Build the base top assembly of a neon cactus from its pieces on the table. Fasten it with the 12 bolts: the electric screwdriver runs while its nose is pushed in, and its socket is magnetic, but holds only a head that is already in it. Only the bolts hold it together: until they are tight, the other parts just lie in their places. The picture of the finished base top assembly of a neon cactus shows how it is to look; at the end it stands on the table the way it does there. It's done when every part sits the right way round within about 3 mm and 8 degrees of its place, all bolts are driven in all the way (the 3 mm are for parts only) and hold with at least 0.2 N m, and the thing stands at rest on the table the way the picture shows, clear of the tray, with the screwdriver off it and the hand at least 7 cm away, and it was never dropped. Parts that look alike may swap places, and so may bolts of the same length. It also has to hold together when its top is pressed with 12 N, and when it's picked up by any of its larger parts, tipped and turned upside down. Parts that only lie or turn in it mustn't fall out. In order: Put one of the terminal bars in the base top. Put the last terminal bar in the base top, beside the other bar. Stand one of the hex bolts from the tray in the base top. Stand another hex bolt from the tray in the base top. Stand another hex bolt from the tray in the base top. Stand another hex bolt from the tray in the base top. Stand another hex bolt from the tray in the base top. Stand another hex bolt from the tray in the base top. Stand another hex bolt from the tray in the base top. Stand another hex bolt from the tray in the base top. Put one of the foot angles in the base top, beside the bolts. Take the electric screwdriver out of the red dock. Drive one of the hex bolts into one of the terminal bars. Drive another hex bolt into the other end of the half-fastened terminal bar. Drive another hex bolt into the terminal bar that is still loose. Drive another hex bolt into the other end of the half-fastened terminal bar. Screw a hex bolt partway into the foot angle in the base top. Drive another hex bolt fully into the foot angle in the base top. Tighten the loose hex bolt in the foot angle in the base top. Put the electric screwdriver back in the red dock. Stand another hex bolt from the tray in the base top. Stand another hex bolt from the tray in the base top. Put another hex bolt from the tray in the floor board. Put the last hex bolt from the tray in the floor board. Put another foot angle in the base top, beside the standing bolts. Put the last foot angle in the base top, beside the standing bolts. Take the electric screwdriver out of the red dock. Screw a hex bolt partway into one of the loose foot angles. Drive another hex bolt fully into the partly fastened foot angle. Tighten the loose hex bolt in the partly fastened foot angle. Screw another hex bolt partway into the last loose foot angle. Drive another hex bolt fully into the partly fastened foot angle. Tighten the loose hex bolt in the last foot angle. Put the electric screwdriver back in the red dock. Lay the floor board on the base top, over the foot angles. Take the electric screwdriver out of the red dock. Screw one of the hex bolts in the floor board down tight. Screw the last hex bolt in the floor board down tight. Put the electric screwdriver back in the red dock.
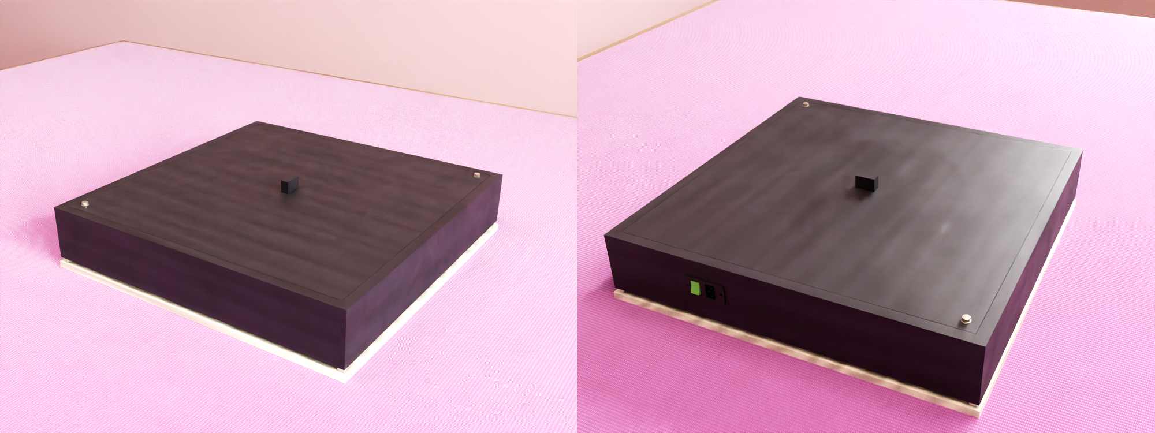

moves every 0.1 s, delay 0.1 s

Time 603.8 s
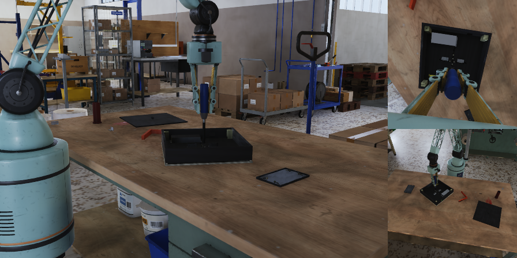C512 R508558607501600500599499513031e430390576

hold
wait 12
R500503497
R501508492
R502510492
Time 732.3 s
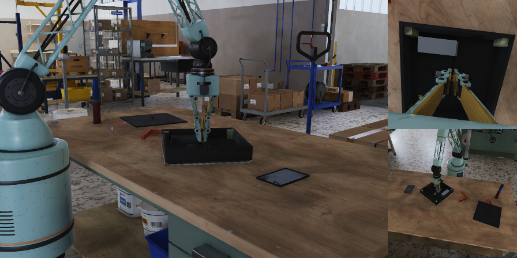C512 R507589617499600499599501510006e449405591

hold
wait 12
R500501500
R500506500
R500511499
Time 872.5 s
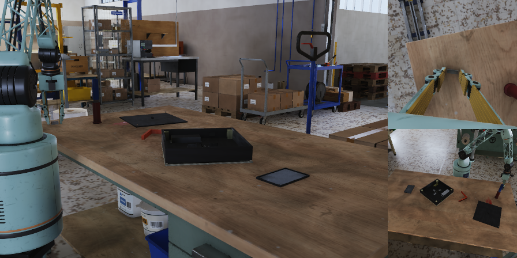C512 R318598740495599513594500535046e330411673

hold
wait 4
R500501500500500500490
R500501500500500500490
R500501500500500500490
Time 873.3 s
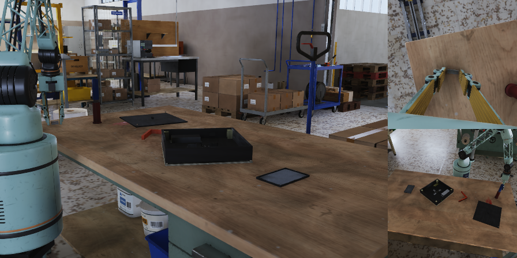C512 R317598740495599513594500535046e330411673

R500501500500500500490
R500501500500500500490
R500501500500500500490
R500501500500500500490
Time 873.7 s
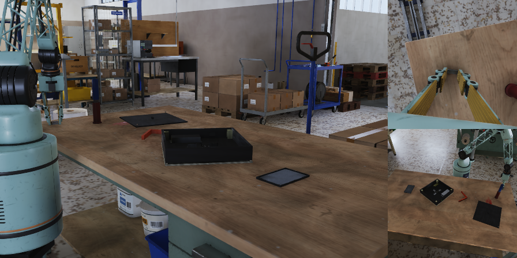C512 R318598740495599513594500535035e330411673

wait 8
R500500500
R500496500498501499500
R500491501495503499500
R500492502491505497500
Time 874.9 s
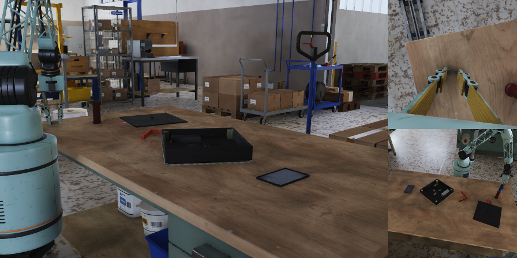C512 R318597740496599511594500534035e330410672

R501497504487507496500
R501501505485509496500
R501500504485510496500
R501501504485509496500
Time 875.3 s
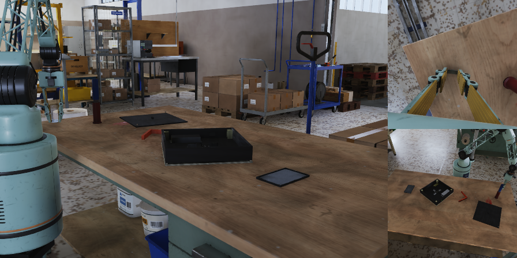C512 R318595742501600493597501522035e328417679

R501501503485509497500
R500502504484509498500
R500501503484509499500
R501502504484509499500
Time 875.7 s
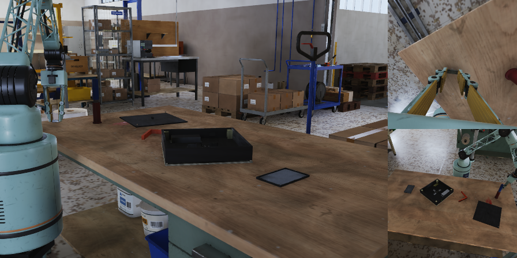C512 R318595743503596471600500509035e328428690

R500501504484510500500
R500501504484510501500
R501500504483509502500
R501501504483509502500
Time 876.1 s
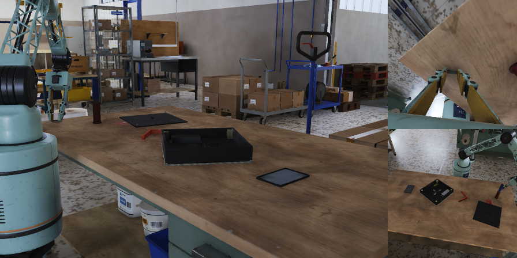C512 R318595745498587450600500495035e331443702

R500502504483510502500
R500501503484510503500
R501501503484510504500
R500501503484510505500
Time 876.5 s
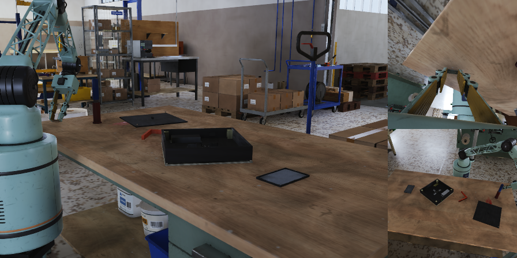C512 R318594746487573433598500481035e336459713

R501502504483510505500
R501501503483510506500
R500502503484510506500
R500501503486510506500
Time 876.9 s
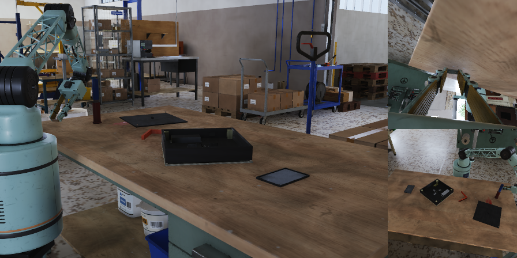C512 R319595748474556421595500468035e344477722

R500501503488508506500
R501504502491506505500
R500509501494504503500
R500511500
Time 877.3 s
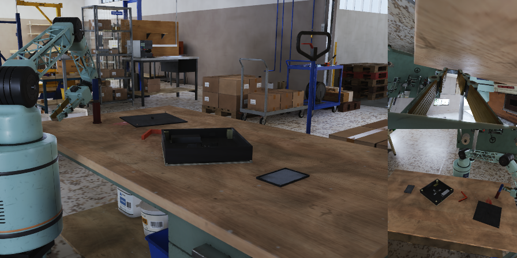C512 R319596749462542417591500459035e349489726

R500508500
R500504500
hold
hold
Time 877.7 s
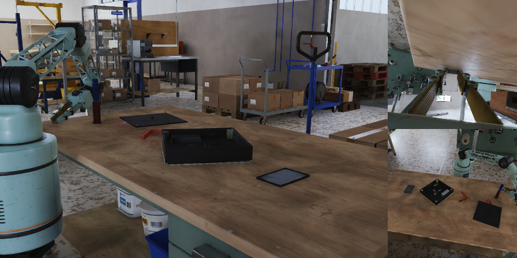C512 R319599749461540417591500458035e349491726

hold
R501501500
hold
R500501500500500500514
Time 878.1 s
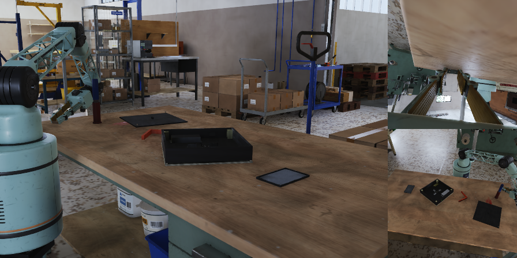C512 R319599749461541417591500458035e349491726

R500501500500500500511
hold
hold
hold
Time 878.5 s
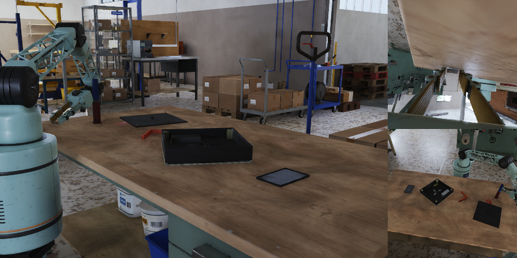C512 R319599749461540417591500458046e349491726

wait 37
R500497500
R500492500
R500488500502500499500
R500489500503500498500
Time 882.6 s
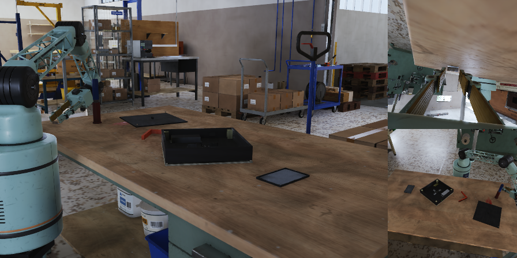C512 R319596749461541418591500458046e349488725

R499491500506500497500
R500493501511499495500
R501493501515499493500
R501493501517500492500
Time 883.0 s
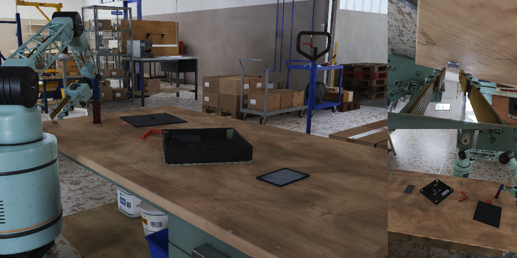C512 R319593749465554424591500458046e347474720

R500493501518500491500
R500492501518500491500
R501492501518500491500
R501493501518501491500
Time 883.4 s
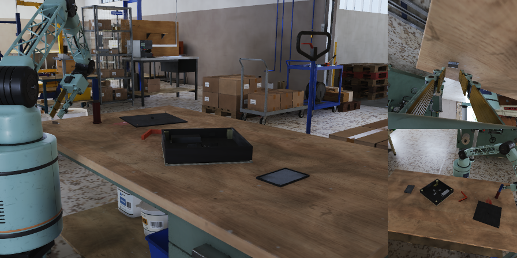C512 R319590749471575440590500457046e344451709

R501493501518502491500
R500493500517504491500
R500493499516507491466
R501494499515509492500
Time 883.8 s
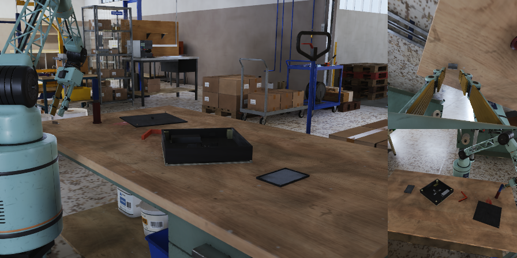C512 R319587749478590461587500451044e341432695

R502496499513512492500
R501498498510514493500
R500499498508515493500
R501500498506516494500
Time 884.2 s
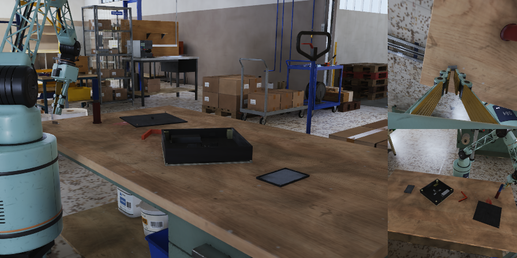C512 R320587748482596479576500435012e339420684

R501500497505516495500
R502502497504517496500
R501502497503517496500
R501503497502517497500
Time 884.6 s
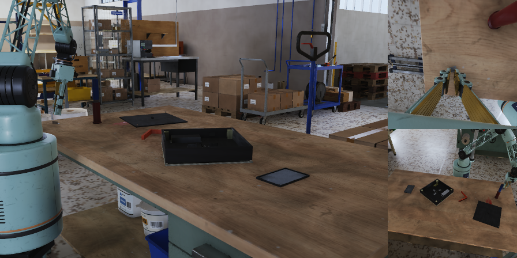C512 R320587747484598489557500418012e338415679

R501502497502518497500
R502502497502518497500
R501503497501517497500
R501503497501517496500
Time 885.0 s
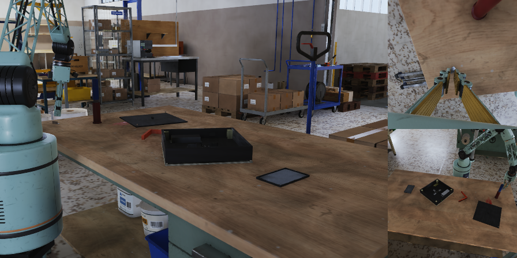C512 R321589746487599496533500405012e338413676

R501503496501518496500
R501502497501518496500
R501503497500517497500
R501503497500517497500
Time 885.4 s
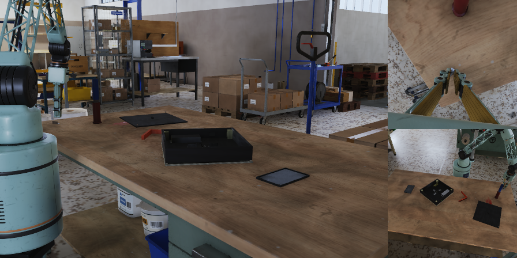C512 R321590744491600500506500400012e336411674

R502503497500517496500
R501502497500517496500
R501502497499517496500
R501502497499517497500
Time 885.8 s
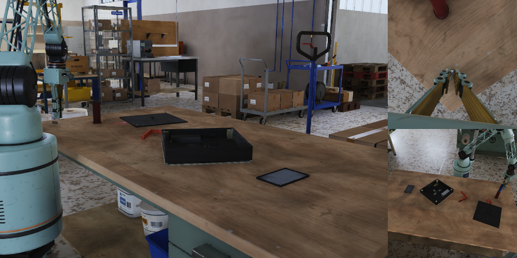C512 R322591743496600501480500402012e333411673

R501503497499515497500
R501502497499512497500
R501502499499508498500
R501501499500505499500
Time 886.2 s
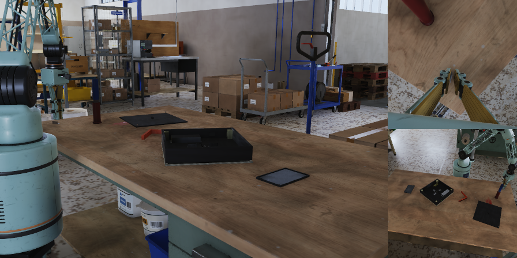C512 R322592742500600500462500408012e332412674

R501501499500503499500
R500500499500502499500
hold
hold
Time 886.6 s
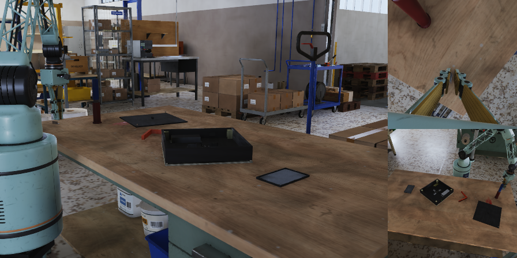C512 R322592742501600500459500409012e331412674

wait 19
R498501501
R491505504500501500500
R487509505500502500500
R491511504
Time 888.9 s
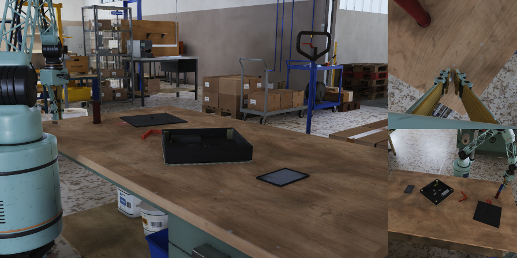C512 R320593743501600500458500409012e329413675

R498510502
R501506501
hold
hold
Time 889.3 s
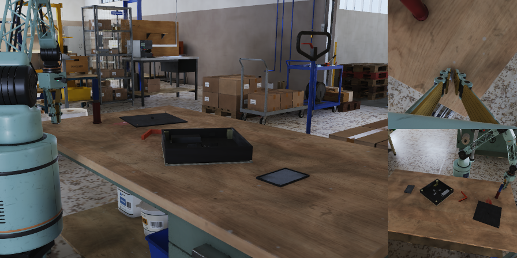C512 R319597743501600500457500410012e328415677

R500500500
hold
hold
R500500500500500500488
hold
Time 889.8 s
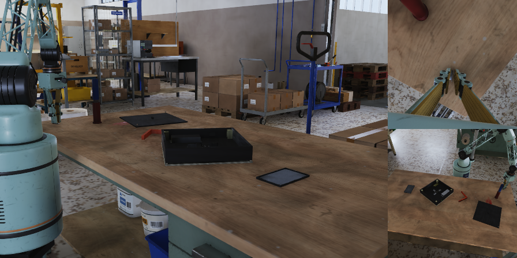C512 R319597743501600500457500410010e329415677

hold
hold
hold
hold
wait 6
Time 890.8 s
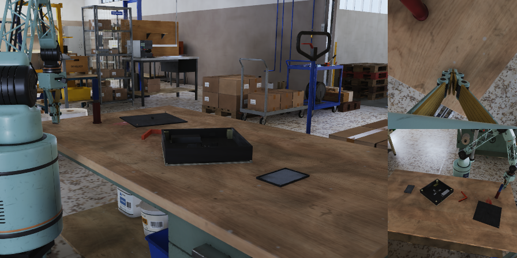C512 R319597743501600500457500410000e329415677

R500495500
R499489499
R506484494500501500500
R516484488500502500500
R529488481499504501500
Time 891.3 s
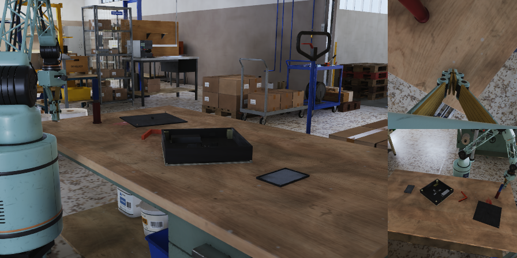C512 R320592742501600501456501410000e331411672

R539493476499506500500
R545497472499507500500
R546496469499507499500
R546496469499507499500
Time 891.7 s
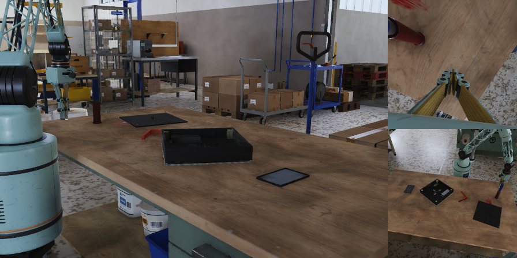C512 R337589731499600501448501414000e343404665

R546495470498507498500
R546496471498507498500
R546496470498507498500
R546496470498507498500
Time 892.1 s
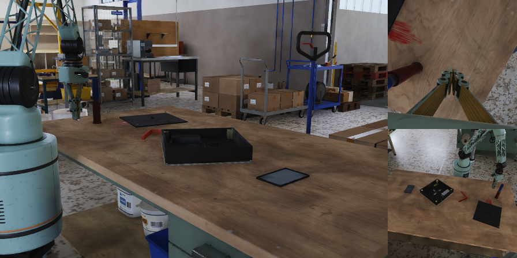C512 R357587718499600501440500420000e355399658

R547496470498507498500
R547497470498507498500
R547499471499507498500
R547499470499507498500
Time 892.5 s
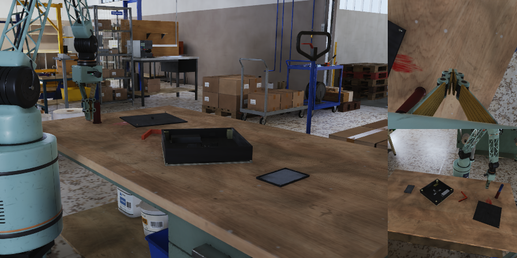C512 R377586705499600501431500427000e367396650

R546498468498507498500
R546497469498507498500
R546497471498507497500
R546498471498507497500
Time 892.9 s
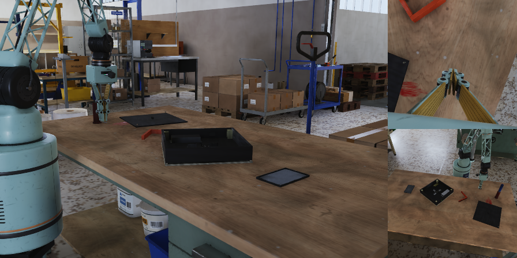C512 R397584692498600501424499435000e379394642

R546499471498506498500
R546500471498507498500
R546499470498507498500
R546498470498507497500
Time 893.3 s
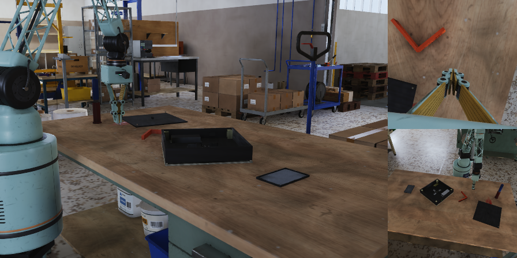C512 R416584679498600501418499443000e391394634

R546497469498507497500
R546496470498507498500
R546496470498507498500
R546497471498507498500
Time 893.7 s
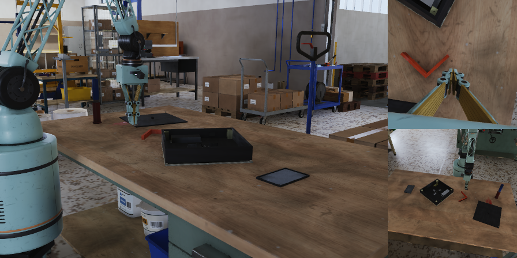C512 R436582666498600501412499452000e401393624

R546498471498507497500
R546497471498507498500
R546496471498507498500
R548497470498507498500
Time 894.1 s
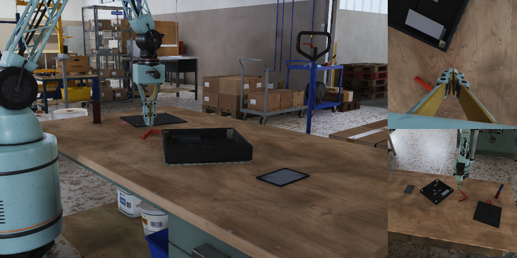C512 R456581653498600501408499461000e411394616

R547497469498507498500
R548498469498507498500
R547499470498507498500
R547499471498507498500
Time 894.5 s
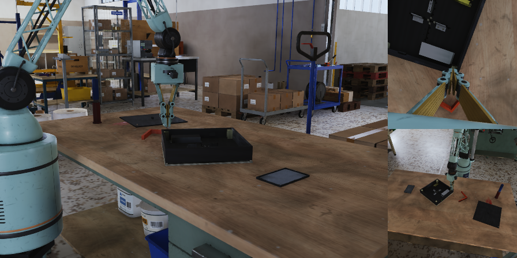C512 R476580640498600501404499471000e421397608

R547498470498506498500
R548498470498506498500
R548499470498507498500
R542506475498506498500
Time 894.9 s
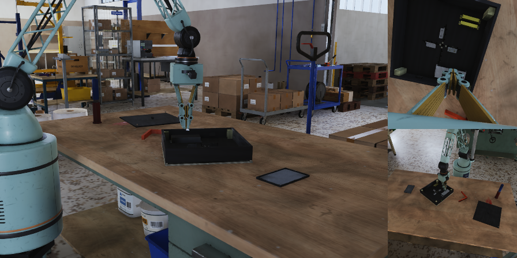C512 R496579627498600501402498481000e431401600

R534516480499505498500
R522522489
R509520495499501497500
R502513500
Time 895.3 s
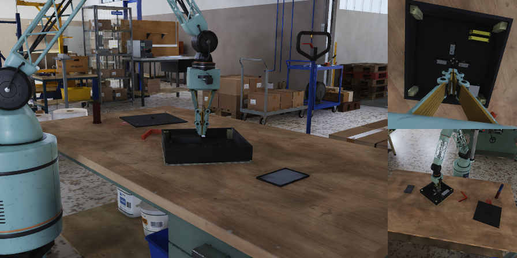C512 R508585620498600501401498487000e441407599

hold
hold
hold
hold
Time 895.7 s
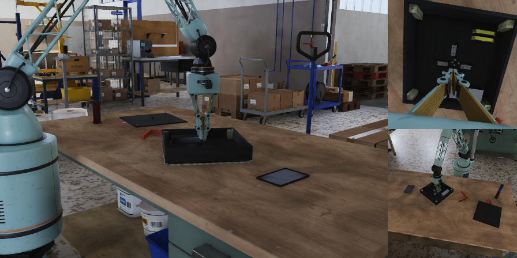C512 R508587620501600500401501487000e441407599

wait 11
R500501500
R500506500
R500511500
R500511500
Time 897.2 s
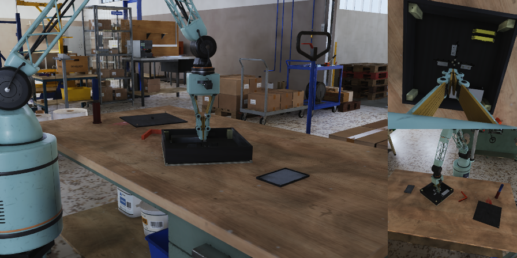C512 R508589620500600500401500487000e443409600

R500507500
hold
R500501500
hold
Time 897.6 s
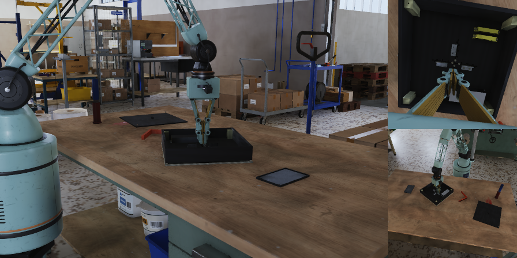C512 R508592620501600500401501487000e444410600

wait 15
R500500500500501500514
R500500500500501500503
hold
hold
